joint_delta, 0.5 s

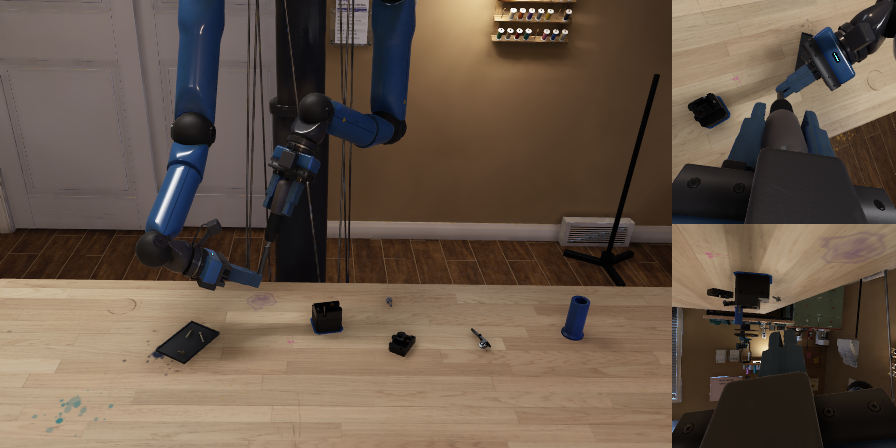R joints 8 19 51 57 -99 47, 464 -83 107, -22 86 -45, -91 -35 -22, 3. L joints -38 -9 127 -1 -81 10, 410 -32 258, 49 -35 -80, -48 -87 9, 38. Torso joints 781. Base. Camera 1616 54 877, -88 3 -48, 2 100 3

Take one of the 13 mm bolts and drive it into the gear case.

R501499501504496500498 L502503494503503498462
